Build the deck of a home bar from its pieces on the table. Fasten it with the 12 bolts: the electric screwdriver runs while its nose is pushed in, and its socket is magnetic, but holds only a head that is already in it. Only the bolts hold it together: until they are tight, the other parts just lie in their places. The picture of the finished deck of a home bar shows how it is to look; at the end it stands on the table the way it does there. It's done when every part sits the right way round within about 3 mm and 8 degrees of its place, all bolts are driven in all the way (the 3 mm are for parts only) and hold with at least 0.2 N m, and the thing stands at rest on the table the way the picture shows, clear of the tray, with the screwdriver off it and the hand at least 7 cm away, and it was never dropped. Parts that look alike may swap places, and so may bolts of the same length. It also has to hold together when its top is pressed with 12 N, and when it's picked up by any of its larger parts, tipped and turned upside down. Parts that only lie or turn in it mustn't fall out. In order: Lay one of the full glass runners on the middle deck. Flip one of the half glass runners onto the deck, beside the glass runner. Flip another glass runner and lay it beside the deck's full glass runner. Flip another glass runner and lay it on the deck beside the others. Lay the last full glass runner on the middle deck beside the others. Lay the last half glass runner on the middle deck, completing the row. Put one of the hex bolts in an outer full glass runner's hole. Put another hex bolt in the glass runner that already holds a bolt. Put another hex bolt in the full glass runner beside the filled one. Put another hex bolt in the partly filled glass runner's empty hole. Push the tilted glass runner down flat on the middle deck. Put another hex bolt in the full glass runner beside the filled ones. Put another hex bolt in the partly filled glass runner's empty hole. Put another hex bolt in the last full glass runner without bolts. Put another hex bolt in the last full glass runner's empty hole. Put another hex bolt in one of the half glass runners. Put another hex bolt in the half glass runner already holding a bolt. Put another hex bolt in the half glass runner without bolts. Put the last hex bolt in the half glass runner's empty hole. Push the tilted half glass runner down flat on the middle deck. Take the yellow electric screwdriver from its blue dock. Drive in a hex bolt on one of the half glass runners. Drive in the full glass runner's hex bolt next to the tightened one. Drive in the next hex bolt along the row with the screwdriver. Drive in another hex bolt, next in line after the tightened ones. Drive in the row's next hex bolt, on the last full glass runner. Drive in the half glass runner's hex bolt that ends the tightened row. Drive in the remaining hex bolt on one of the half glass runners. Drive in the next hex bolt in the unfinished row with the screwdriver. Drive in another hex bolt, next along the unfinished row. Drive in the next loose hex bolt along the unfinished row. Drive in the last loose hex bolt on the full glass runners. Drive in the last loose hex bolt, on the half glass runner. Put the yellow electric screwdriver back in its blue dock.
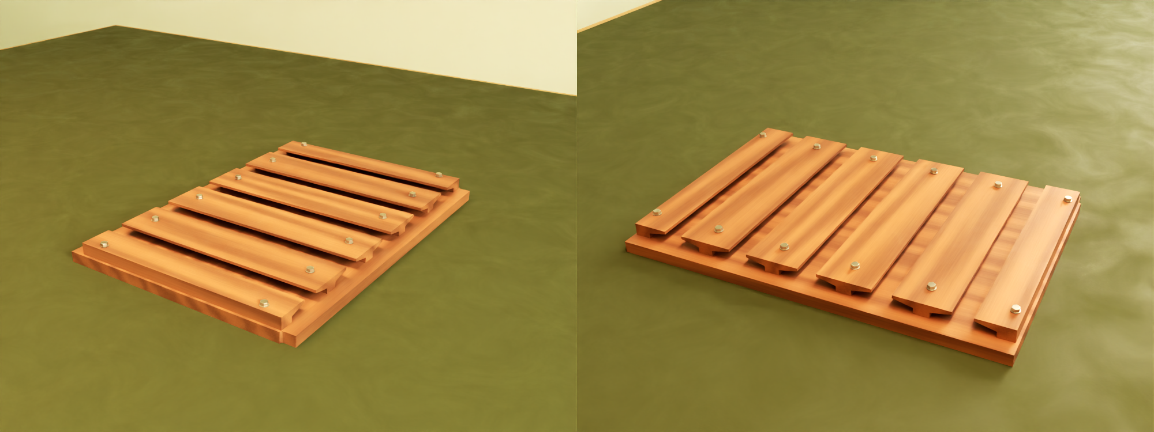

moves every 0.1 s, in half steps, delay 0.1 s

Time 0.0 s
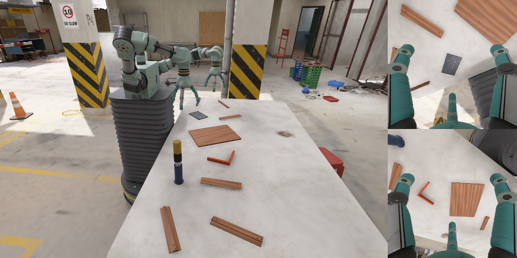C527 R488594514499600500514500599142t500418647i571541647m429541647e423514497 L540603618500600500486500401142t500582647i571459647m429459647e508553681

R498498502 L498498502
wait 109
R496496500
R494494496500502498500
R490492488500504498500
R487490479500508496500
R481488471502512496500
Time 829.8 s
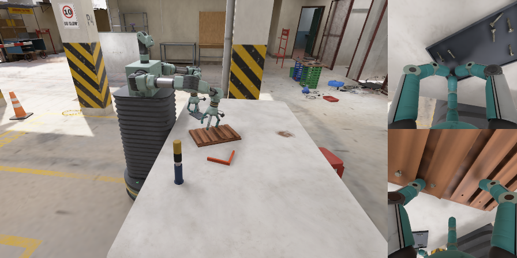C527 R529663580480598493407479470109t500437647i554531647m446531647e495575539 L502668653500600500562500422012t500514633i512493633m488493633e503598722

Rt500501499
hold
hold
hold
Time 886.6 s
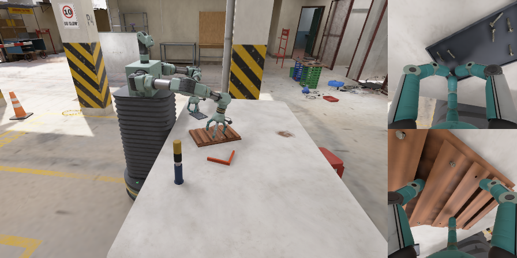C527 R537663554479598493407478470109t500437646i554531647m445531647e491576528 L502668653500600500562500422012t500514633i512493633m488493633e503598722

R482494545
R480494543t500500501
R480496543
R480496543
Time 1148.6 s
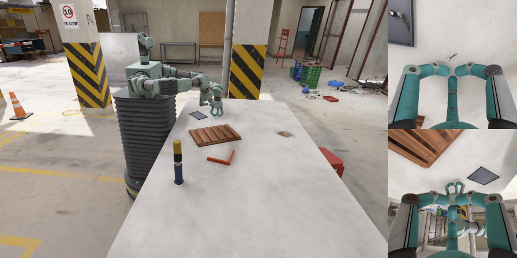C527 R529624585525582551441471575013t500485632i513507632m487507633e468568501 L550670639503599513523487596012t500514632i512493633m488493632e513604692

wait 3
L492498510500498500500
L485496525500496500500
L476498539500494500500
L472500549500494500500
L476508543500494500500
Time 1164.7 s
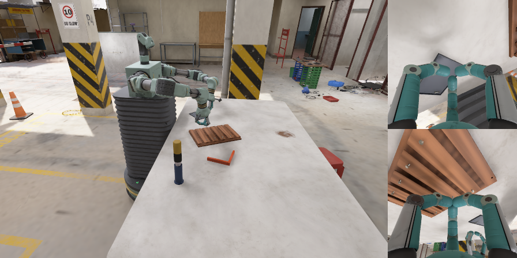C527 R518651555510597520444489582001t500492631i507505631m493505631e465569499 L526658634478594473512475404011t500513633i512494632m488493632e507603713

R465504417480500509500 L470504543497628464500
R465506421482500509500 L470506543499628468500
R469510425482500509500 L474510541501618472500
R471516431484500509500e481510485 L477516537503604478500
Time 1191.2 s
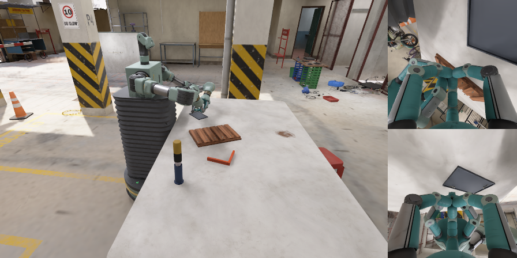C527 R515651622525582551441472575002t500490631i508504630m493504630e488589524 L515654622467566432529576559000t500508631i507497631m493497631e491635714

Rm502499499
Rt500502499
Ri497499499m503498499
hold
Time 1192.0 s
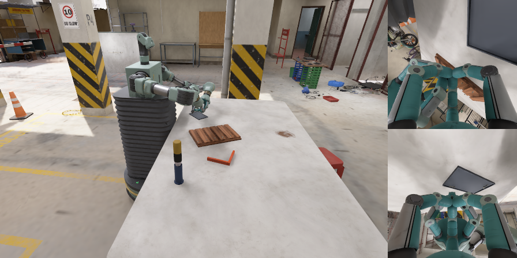C527 R515651622525582551441472575001t500491631i507504631m493504631e488589524 L515655622467566432529576559000t500508631i507497631m493497631e491635714

Ri497499498
Rm503499498
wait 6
Ri496499498
Rt500502500
hold
hold
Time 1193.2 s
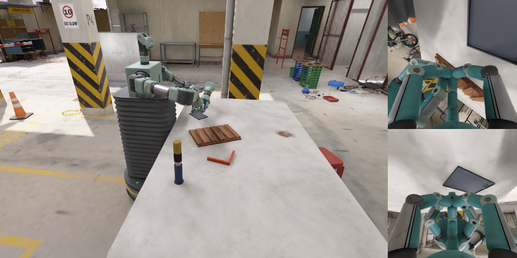C527 R515651622525582551441472575001t500491631i507504631m493504631e488589524 L515655622467566432529576559000t500508631i507497631m493497631e491635714

Ri496499497
Rm504498498
hold
hold
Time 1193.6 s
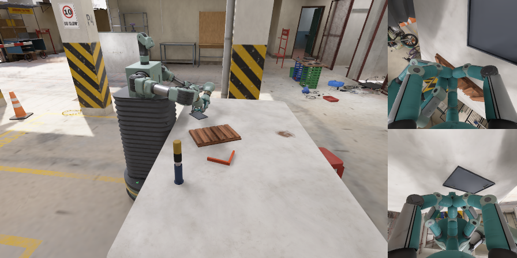C527 R515651622525582551441472575001t500492632i507504632m493504631e488589524 L515654622467566432529576559000t500508631i507497631m493497631e491635714

Rt500501499 Li498501499m502501499
Lt500499500i499500500m501500500
Lt500501500i501499500m499499500
Lt500503500i502499500m498499500
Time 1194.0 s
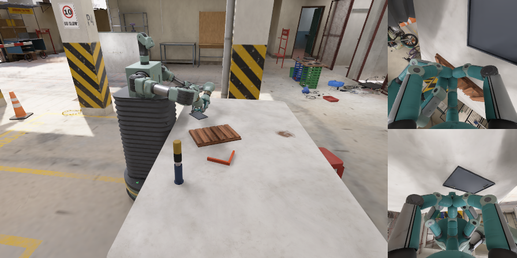C527 R515651622525582551441472575001t500491631i507504632m493504631e488589524 L515654622467566432529576559000t500508632i507497631m493496631e491635714

Lt500503500i502498500m497498500
Li502498501m498499501
Rm503499498
L498498500
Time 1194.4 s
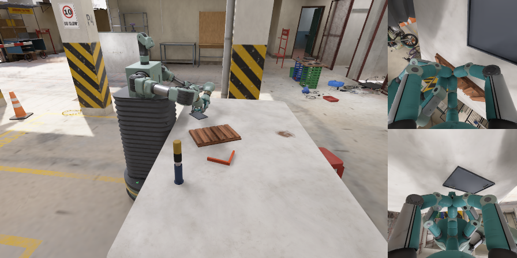C527 R515651622525582551441472575001t500491632i507504631m493504631e488589524 L515654622467566432529576559006t500511632i509496631m490495632e491635714

L498500500t500502500i503497501m498499500
R498496498 L500502502
R498494498 L500504504i503497501
R496492496i496498497 L500506506
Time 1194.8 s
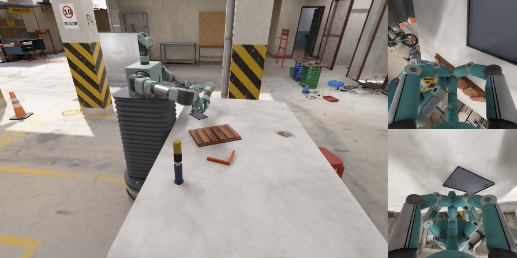C527 R515651622525582551441472575001t500491632i507504631m493504631e488589524 L515655623467566432529576559010t500513632i512493632m489494632e491635714

R494488494 L502506510i501500500
R494484492 L505500516i500501500
R492480490 L509494522t500501501i499501500m500499501
R492484490 L511486526
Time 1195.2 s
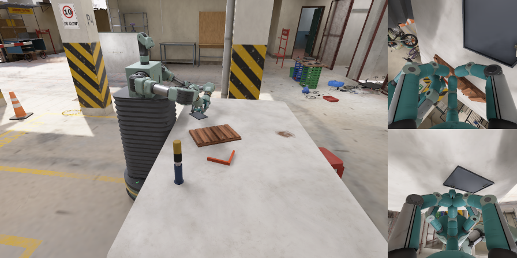C527 R514650621525582551441472575001t500491632i507504631m493504631e488588523 L516656624467566432529576559012t500513632i513493632m488494632e490635715

R492486490e496484492 L511482524502502498500
R493490486498500500500 L509486520508508492500e518476501
R491492482496500502500 L509494514519516483500
R487492471492500504500 L512500510533532467500
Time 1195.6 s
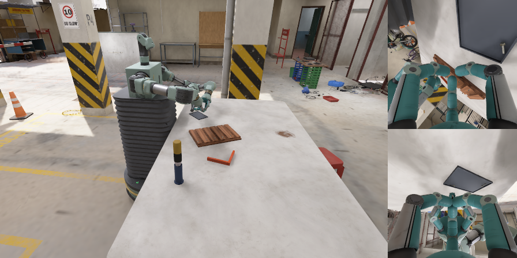C527 R513648619525583550441472576001t500491632i507504631m493504631e487585521 L518654628467569435533573560012t500514633i512493632m488493633e492631717

R483494463490500506500 L516508511548546454500
R482498453486500507500 L518512511562560440500
R480500443484500507500 L520516513571566433500
R476500435482500509500 L520520513569564433500
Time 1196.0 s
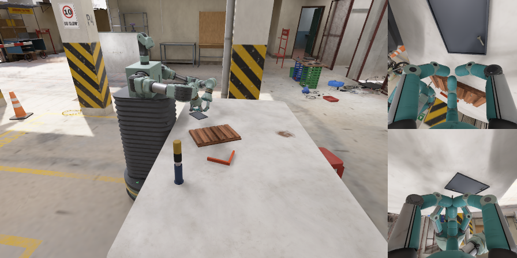C527 R511648614523586546441474577001t500491632i507504631m493504631e486583519 L520656630473587460560548564012t500514633i512493632m488493633e499622714

R473502427478500511500 L517526515560556440500
R469504421476500511500 L514532513546544456500
R469506417473500513500 L510538510533530469500
R469508413473500513500e475464473 L506540506
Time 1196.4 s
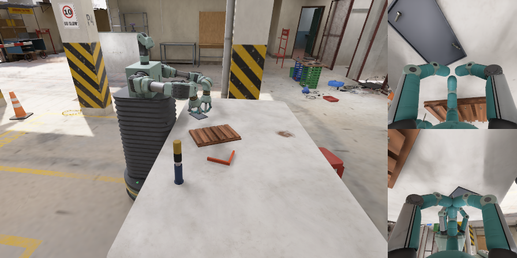C527 R507648602518591536443480579001t500491632i507504631m493504631e483578515 L523661633495600494586508551012t500514633i512493632m488493633e509608705

R469510413471500515500 L502538502
R469510413471500513500 L500532500
R467510415471500513500 L498524502
R469510415473500513500
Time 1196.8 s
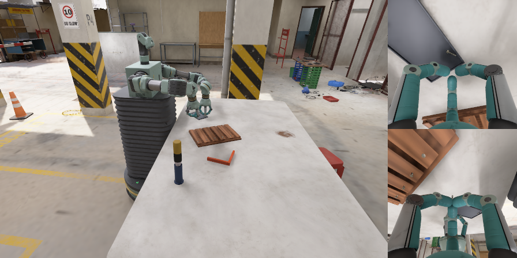C527 R503650588512597523444487582001t500491632i507504631m493504631e479573511 L524667634500600500589500547012t500514633i512493632m488493633e509608702

R471512419473500513500
R475516427476500511500
R476522437478500511500e492488494
R480524447482500509500
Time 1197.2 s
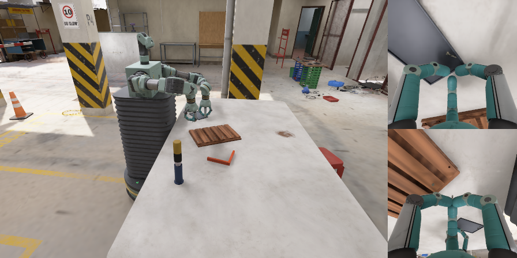C527 R498653575505600509444495583001t500491632i507504631m493504631e475569508 L524669634500600500588500547012t500514633i512493632m488493633e509609702

R484526455484500507500
R487524463488500506500
R491524472490500504500
R493522482
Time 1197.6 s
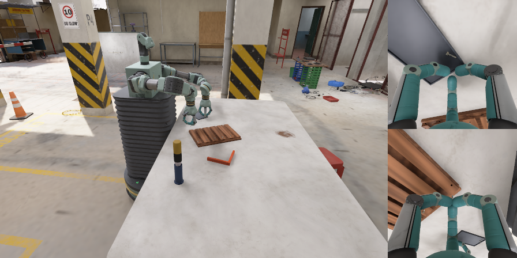C527 R496657569501600502445499583001t500491632i507504631m493504631e474569507 L524669634500600500588500547012t500514633i512493632m488493633e509609702

R494522490496500502500
R496518496
R498514498
hold
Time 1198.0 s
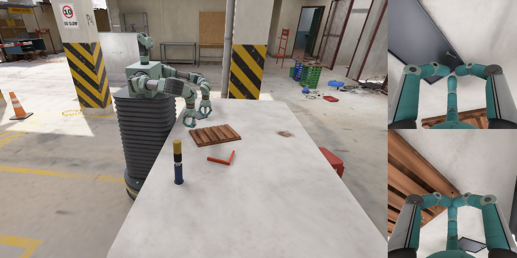C527 R496660567500600500445500583001t500491632i507504631m493504631e475571507 L524668634500600500588500547012t500514633i512493632m488493633e509609702

hold
Ri496497496
hold
hold
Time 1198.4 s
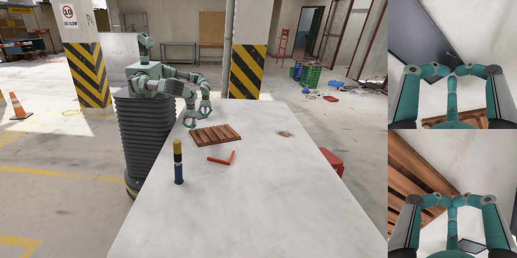C527 R496661566500600500444500583001t500491632i507504631m493504631e475572507 L524668634500600500588500547012t500514633i512493632m488493633e509609702

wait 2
Rm502499499
hold
R498498502502500496500
R498496502506500490500
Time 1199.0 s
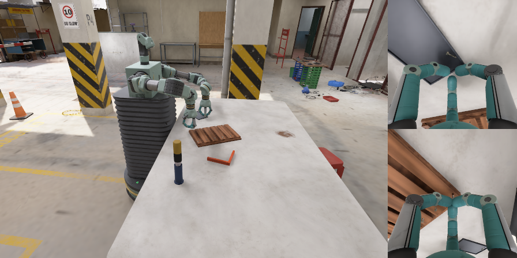C527 R496661566500600500444500583000t500491632i507504631m494504631e475572507 L524668634500600500588500547012t500514633i512493632m488493633e509609702

R498496502511500484500
R496494502515500481500
R496494502513500484500
hold
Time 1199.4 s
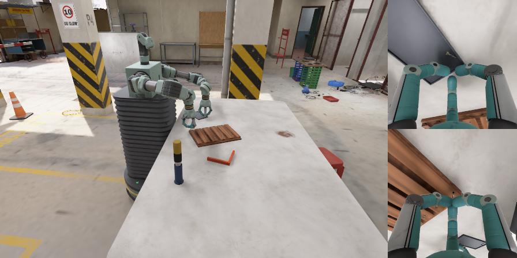C527 R496661567508600505445500583000t500491632i507504631m494504631e472573504 L524668634500600500588500547012t500514633i512493632m488493633e509609702

R498496502504500494500
hold
hold
hold
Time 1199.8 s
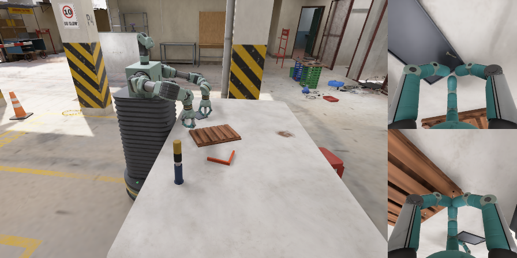C527 R496661567511599508444500583000t500491632i507504631m494504631e469574501 L524669634500600500588500547012t500514633i512493632m488493633e509609702

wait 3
Rm501499500
R498500502
R498508502
R498514502
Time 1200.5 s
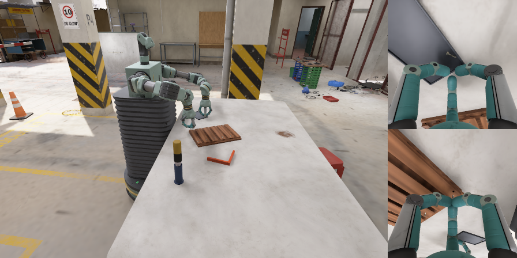C527 R496661567511599508445500583000t500491632i507504631m494504631e469574501 L524668634500600500588500547012t500514633i512493632m488493633e509609702

R498514502
R498510502e506504504
hold
hold
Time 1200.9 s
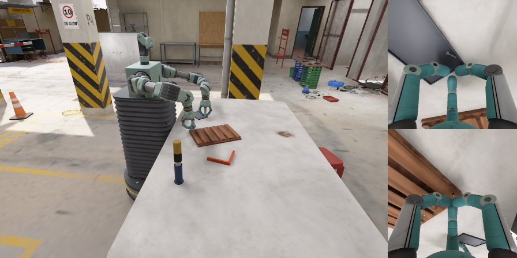C527 R496663567511599508445500583000t500491632i507504631m494504631e470575502 L524668634500600500588500547012t500514633i512493632m488493633e509609702

hold
R498498500
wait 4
R498502502
R498506500m501498500
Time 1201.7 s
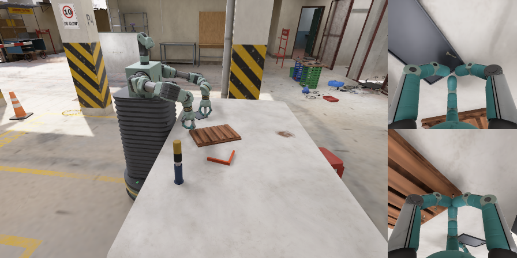C527 R496663567511599508445500583000t500491632i507504631m494504631e470575502 L524668634500600500588500547012t500514633i512493632m488493633e509609702

hold
hold
hold
R498498502
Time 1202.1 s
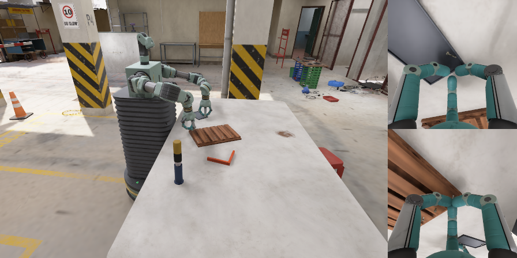C527 R496664567511599508445500583000t500491632i507504631m494504631e470576502 L524668634500600500588500547012t500514633i512493632m488493633e509609702

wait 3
Ri497498497m500499500
Rt500501499i499499498
Rt500500501i499500500m501500500
Rt500501500i499500500m501500500
Rt500499500i500501500m500501500
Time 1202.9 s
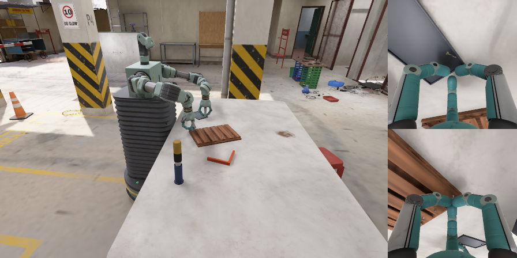C527 R496664567511599508445500583000t500491632i507504631m493503631e470576502 L524668634500600500588500547012t500514633i512493632m488493633e509609702

Rt500498500i502501500m498501500
hold
Rm498501501
Rt500499500i503501501m497502501
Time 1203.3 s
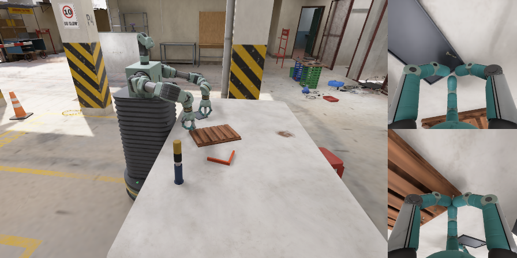C527 R496664567511599508445500583003t500489632i508505631m493504631e470576502 L524668634500600500588500547012t500514633i512493632m488493633e509609702

Rt500496500i504502501m495503501
Ri504502501
Rm497502501
hold
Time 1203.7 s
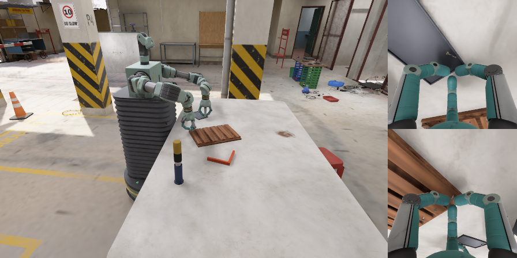C527 R496664567511599508445500583011t500486632i511506632m488507632e470576502 L524668634500600500588500547012t500514633i512493632m488493633e509609702

Ri501501500
hold
hold
hold
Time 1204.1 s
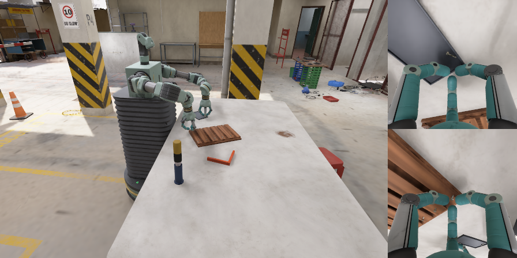C527 R496664567511599508445500583014t500485632i513507632m487508632e470576502 L524668634500600500588500547012t500514633i512493632m488493633e509609702

hold
hold
hold
hold
